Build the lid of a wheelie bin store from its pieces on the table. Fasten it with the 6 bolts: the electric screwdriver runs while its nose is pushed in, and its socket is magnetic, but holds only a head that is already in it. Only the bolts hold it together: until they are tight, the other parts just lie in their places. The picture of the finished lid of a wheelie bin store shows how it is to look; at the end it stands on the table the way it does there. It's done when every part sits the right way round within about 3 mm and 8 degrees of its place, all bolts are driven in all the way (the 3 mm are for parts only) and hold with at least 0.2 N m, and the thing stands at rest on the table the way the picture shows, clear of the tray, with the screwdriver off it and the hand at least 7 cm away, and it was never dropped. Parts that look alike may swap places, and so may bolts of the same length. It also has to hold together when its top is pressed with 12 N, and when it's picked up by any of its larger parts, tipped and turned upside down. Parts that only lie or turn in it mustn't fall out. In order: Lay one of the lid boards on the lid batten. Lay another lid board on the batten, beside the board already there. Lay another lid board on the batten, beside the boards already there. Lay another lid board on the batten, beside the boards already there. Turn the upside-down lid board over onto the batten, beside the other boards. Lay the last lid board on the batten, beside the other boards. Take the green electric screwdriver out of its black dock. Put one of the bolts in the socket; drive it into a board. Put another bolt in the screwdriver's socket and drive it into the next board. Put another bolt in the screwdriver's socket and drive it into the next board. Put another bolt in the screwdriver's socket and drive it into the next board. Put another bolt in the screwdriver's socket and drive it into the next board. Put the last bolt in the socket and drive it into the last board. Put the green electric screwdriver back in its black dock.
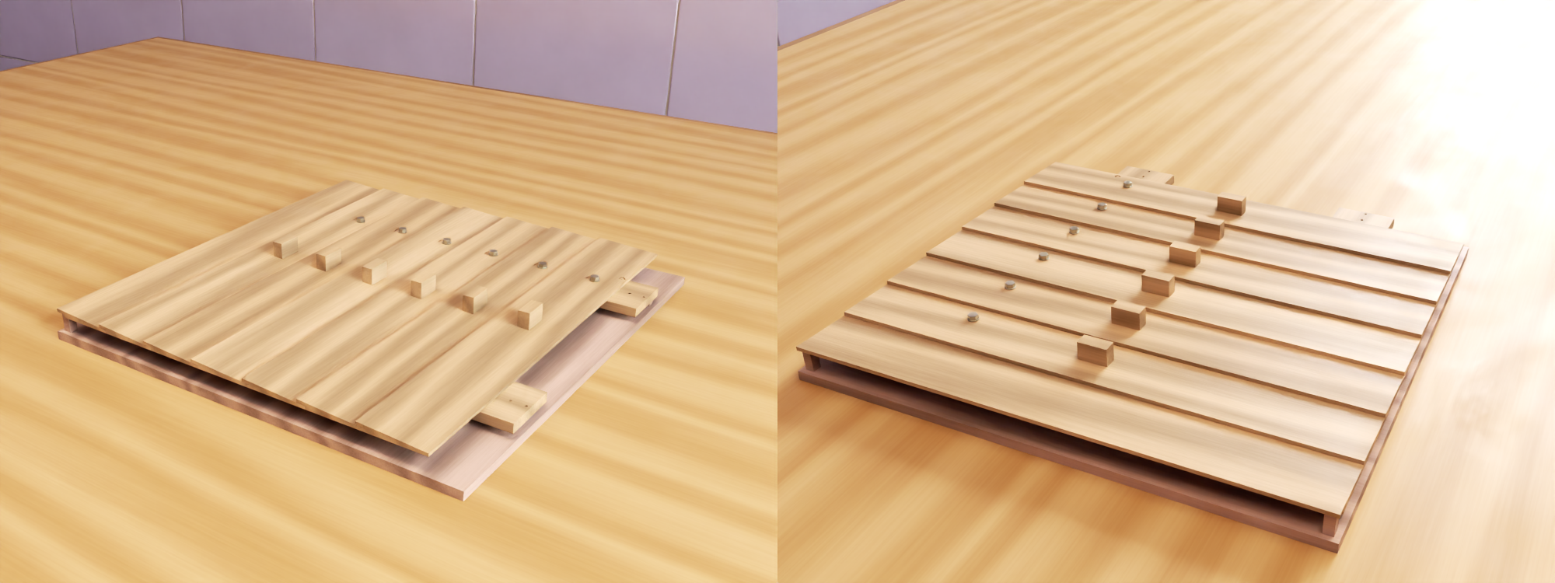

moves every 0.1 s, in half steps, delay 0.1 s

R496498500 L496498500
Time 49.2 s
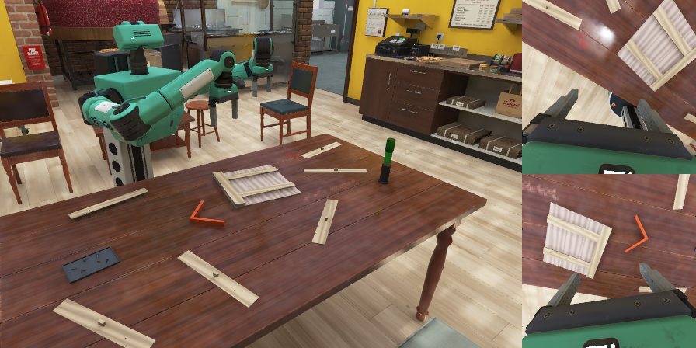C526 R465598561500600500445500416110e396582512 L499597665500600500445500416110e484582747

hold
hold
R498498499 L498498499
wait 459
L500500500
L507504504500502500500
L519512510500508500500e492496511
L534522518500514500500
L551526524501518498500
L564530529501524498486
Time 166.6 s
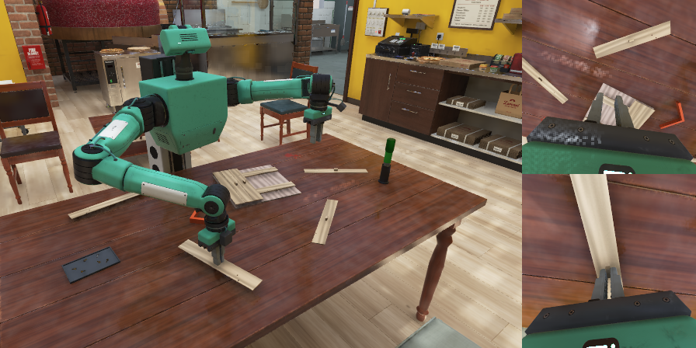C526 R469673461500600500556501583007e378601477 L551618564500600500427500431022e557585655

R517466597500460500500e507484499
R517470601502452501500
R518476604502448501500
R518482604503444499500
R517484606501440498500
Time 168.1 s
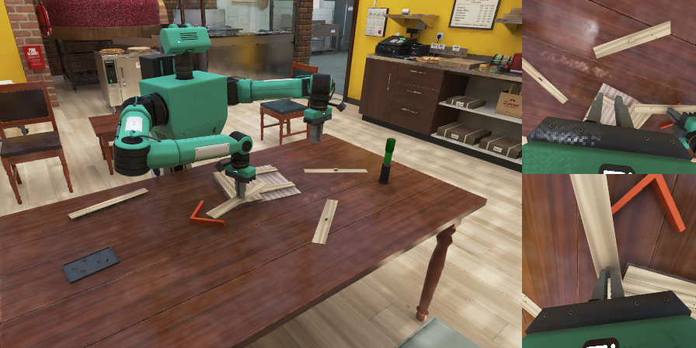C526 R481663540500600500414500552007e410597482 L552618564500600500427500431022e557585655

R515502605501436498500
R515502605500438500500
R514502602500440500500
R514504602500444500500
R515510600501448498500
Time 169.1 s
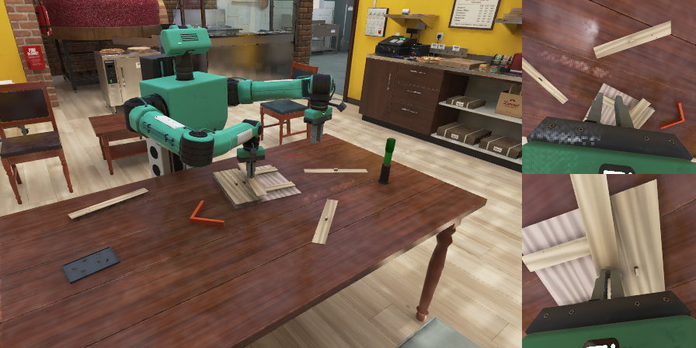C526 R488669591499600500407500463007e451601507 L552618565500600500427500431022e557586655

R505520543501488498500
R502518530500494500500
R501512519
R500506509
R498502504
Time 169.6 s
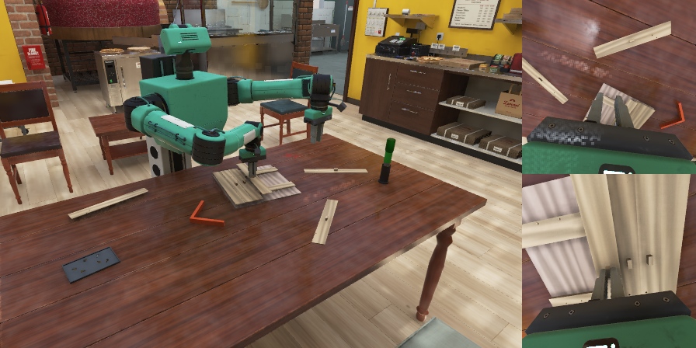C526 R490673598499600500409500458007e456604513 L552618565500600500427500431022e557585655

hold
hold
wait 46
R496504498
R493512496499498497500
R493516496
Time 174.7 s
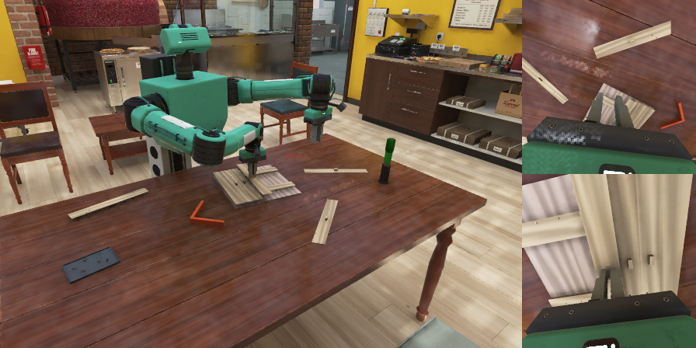C526 R489675598500600500409500458007e456605513 L552618565500600500427500431022e557585655

R496516498
R500512500
R500506500
R499502502
R499502502
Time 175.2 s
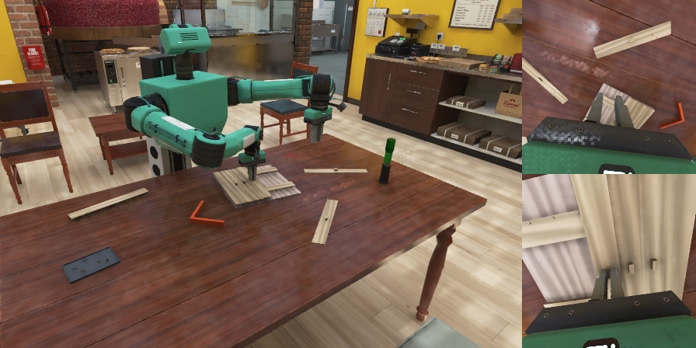C526 R489678598501600500410501457007e456606513 L552618565500600500427500431022e557585655

R496500503
R495500502
R493502501
hold
R494502499
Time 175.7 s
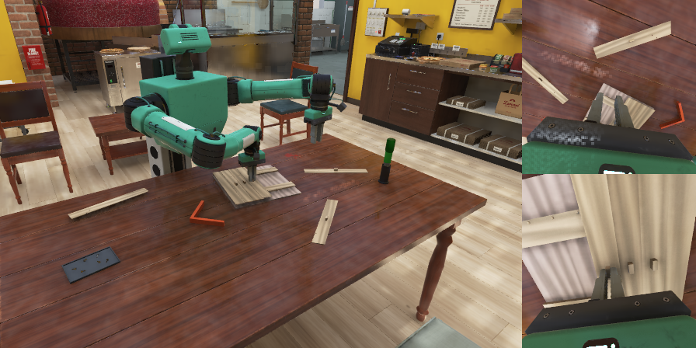C526 R489678598501600500409501458007e456606513 L552618565500600500427500431022e557585655

R497502496
hold
R498504499499500502500
R498504499
R497506501
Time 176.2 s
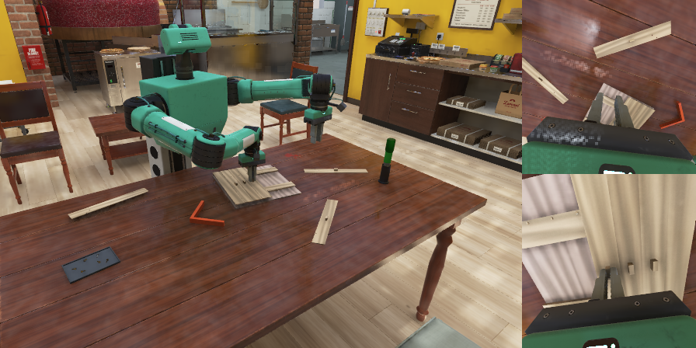C526 R489678598500600500409500457007e456606513 L552618565500600500427500431022e557585655

hold
R497502501
R496500500
hold
hold
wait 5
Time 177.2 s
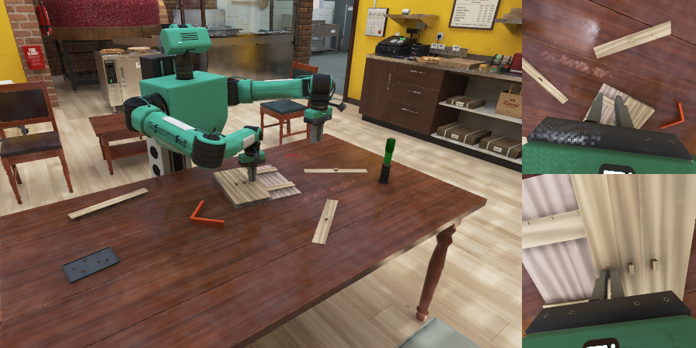C526 R489678598501600500409500458007e456606513 L552618565500600500427500431022e557585655

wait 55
R497500501500500500515
hold
hold
hold
hold
R496494500 L498502495500496500500
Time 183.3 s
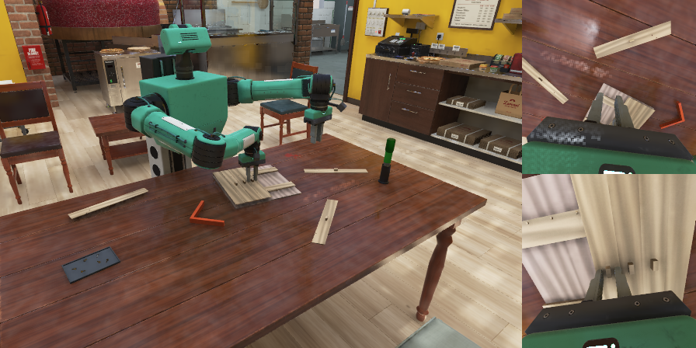C526 R489678598501600500409500458022e456606513 L552618565500600500427500431022e557585655

R496486500 L499510488500492500500
R498470499 L501520476500480500500
R499454497500502500500 L504528462500468500504
R497436492500504500500 L506532445500454500500
R495426488500506500500 L509532432500442500500
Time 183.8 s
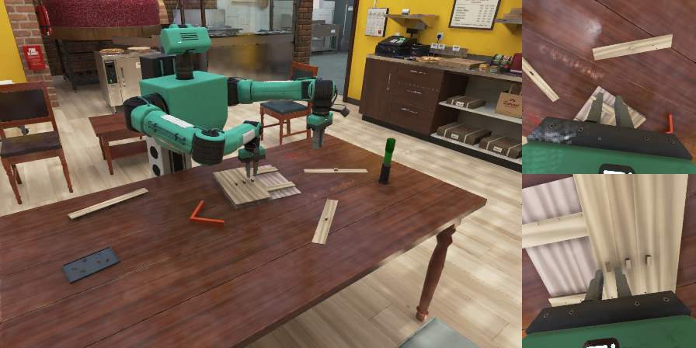C526 R489669597500600500409500459022e455601512 L554624557499600500445500417026e556588648

R491418482500510500500 L509528428499434497500e477506432
R485414476500514500500 L508528429499428497500
R482412470500516500500 L509528435498424499500
R479414462500518500500 L512532439500422500500
R477422454500520500500 L513540446500420500500e472514442
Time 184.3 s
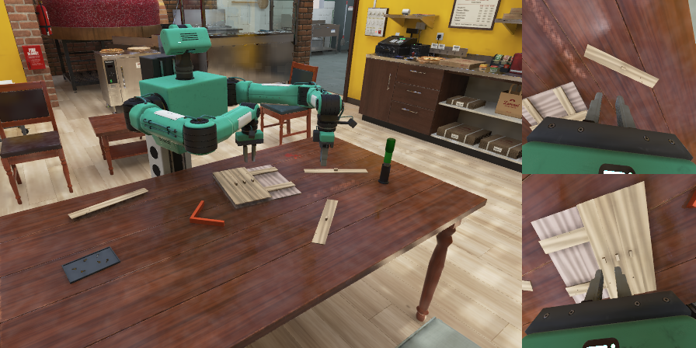C526 R486647590501600500405501470022e449589505 L557632539499600500506501400026e550591631

R471428444500522500500 L511548449499420497500
R466436432500524500500 L509558457499418497500
R462446421500524500500 L504566462498418499500
R461458416502524501500 L505574469498420499500
R461462412501524503500 L504580475498424499500e478538468
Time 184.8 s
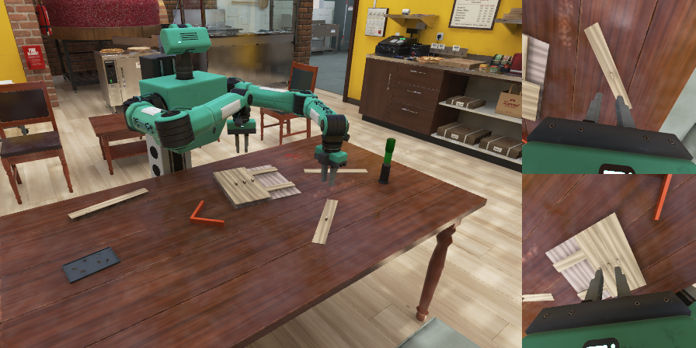C526 R478632571501600501400501491022e430581492 L560648528499600500572501430026e544598620

R461468412499522502500 L502578483498434499500
R462472417498522499500 L502570492498448499500
R464474422500520500500 L501560498500464500500
R468472427499516502500 L500546500501478498500
R473472436499512502500 L500530500
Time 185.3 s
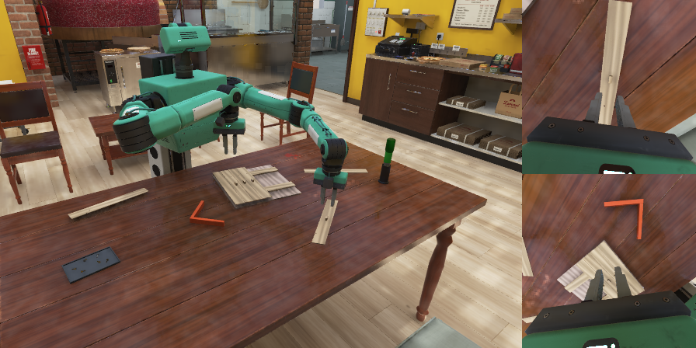C526 R469625549501600501400501510022e406580482 L561666525500600501594500466026e541606616

R477472449499510502500 L499518502498496499500
R482474461500508500500e454492496 L499506502
R487478473 Le498500495
R493482483500504500500
R497486492 L501494503
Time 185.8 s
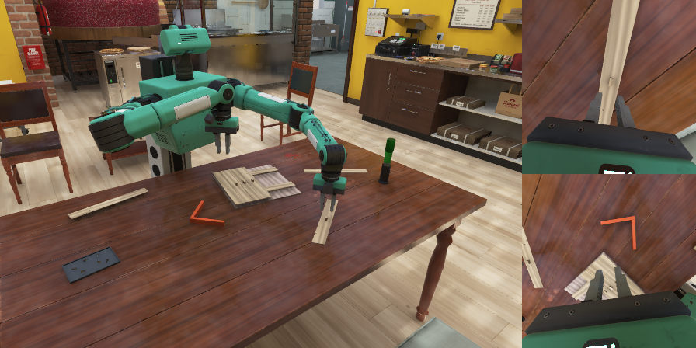C526 R465619539501600501401500516022e395578480 L561668525500600500595500468026e541607616

R498496499
hold
hold
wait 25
L499500502
L502508505
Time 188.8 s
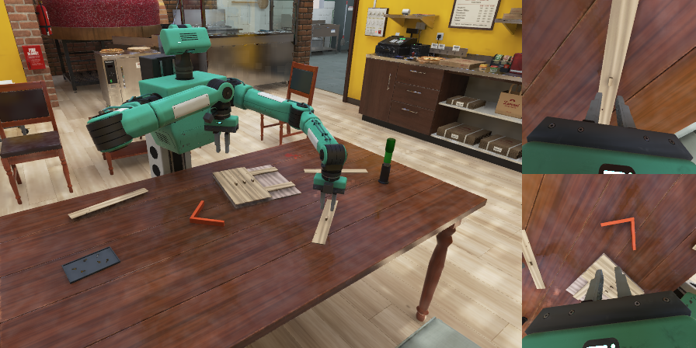C526 R465618538500600501401500516022e394578480 L561669525500600500595500468026e541608616

L502520510500500500503
L503534515
L502544517500500500495
L502546514
L502540510
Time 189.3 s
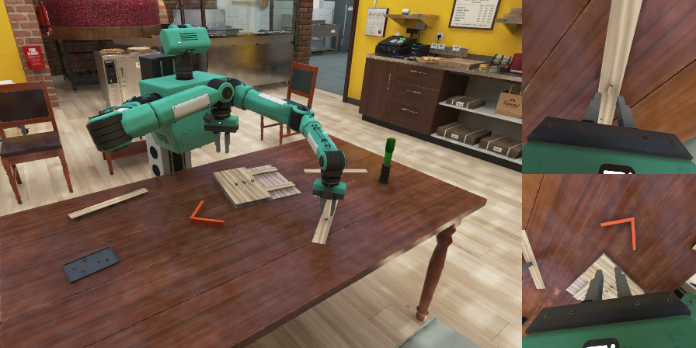C526 R465618538500600501401500516022e394578480 L562678528500600500595500467024e541613618

L501524503
L499512502
hold
L500498504
L500498504500500500476
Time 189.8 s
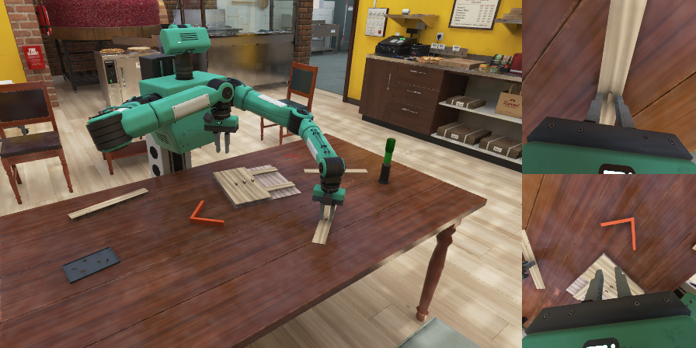C526 R465618538500600501401500516022e394578480 L562682528500600500595500467024e541615618

hold
hold
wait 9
L499496502
L498492504
L497486505
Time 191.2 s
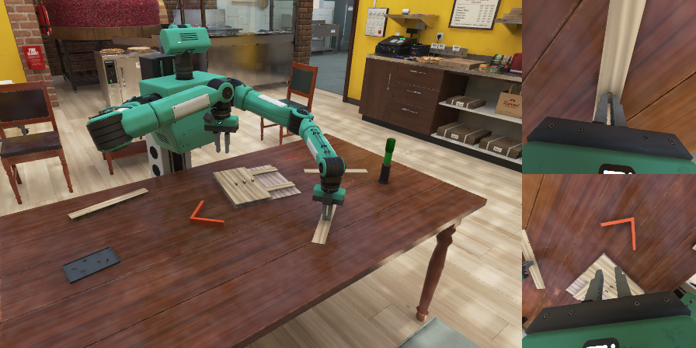C526 R465618538500600501401500516022e394578480 L562681528500600500595500467007e541615618

L494476508500502500500
L486464513499506502500e512482511
L473454522499518502500
L462450534500530500500
L447452545500546500500
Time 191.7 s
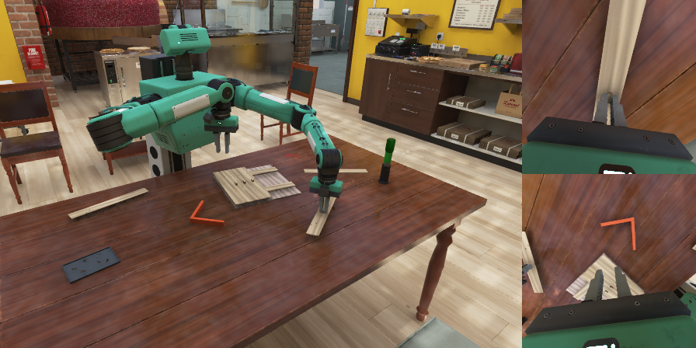C526 R465618538500600501401500516022e394578480 L557672532500600500590500456007e546610625

L437456551500558500500
L432462552501568503500e525482543
L428468555501576503500
L428476555502582501500
L428482555502584501500
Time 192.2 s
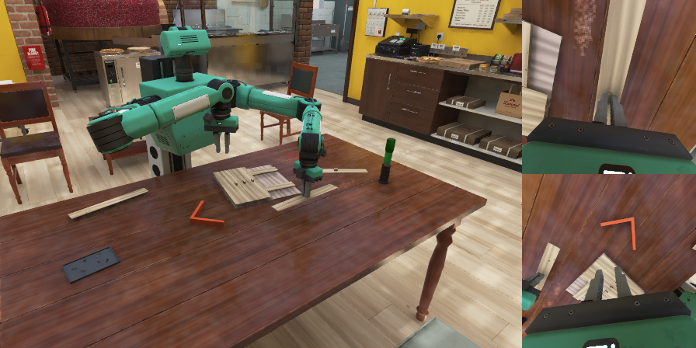C526 R465618538500600501401500516022e394579480 L539663545500600499547499412007e552606637

L426490556502584501500e510494528
L425496558502584501500
L426500558502580501500
L429504558502574501500
L436504552501566503500e507500517
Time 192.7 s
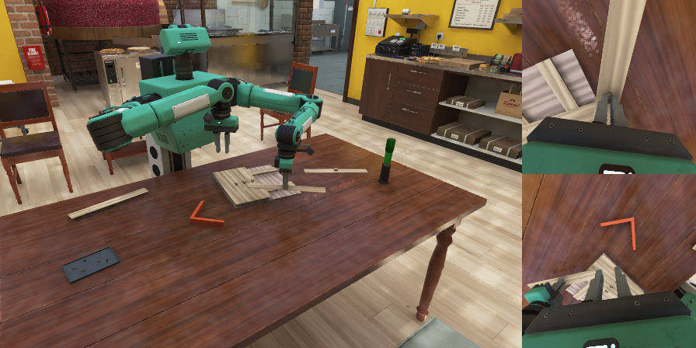C526 R465618538500600501401500516022e394578480 L520663559500600500477500403007e555606645

L441508548501556503500
L448512543502542501500
L455514538500530500500
L465516529500518500500
L475516521500510500500
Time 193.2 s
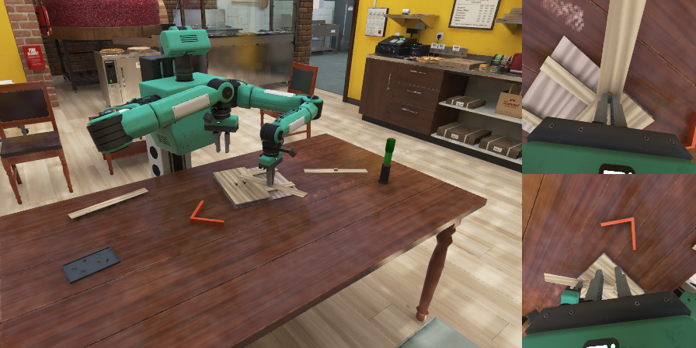C526 R465618539500600501401500516022e394579480 L507666568500600500445500417007e556607648

L485512512
L491508509
hold
hold
hold
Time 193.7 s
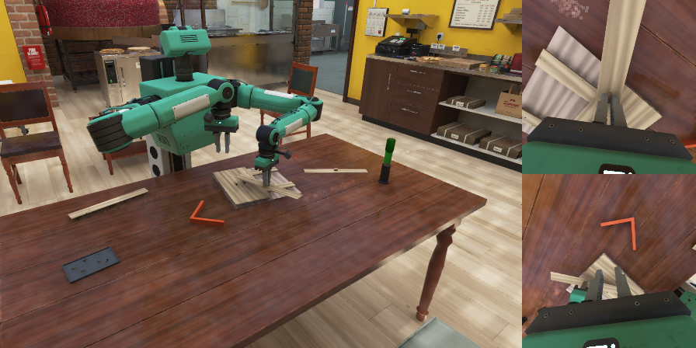C526 R465618538500600501401500516022e394579480 L505668570500600501443500418007e555608648

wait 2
B499502498
B496508492
B491518482
B486529472
R500496509497500501500 B482538463
B478546455
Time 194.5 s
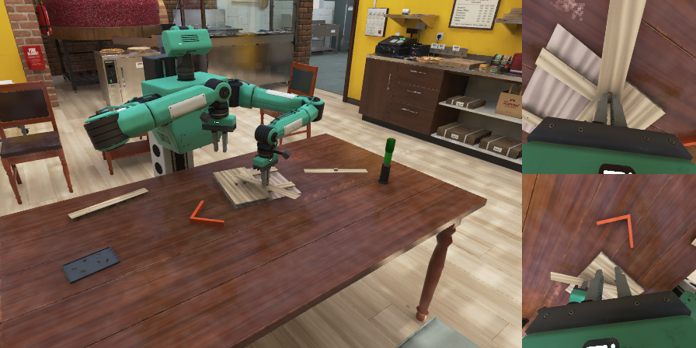C526 R461618544500600501402500522022e386579493 L503668573500600501439501421007e559608648

B475553448
B473558442
B472562439
B471564438
B471563438
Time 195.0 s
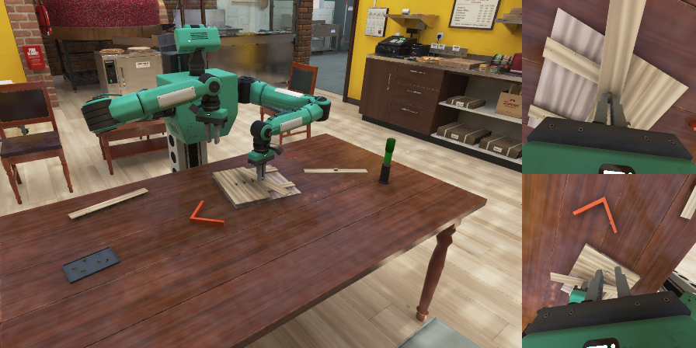C526 R451618566500600500409500541022e367579532 L498668586500600501424501435007e568608648

B472560441
B474556444
B477550451
B480543458
B483534466
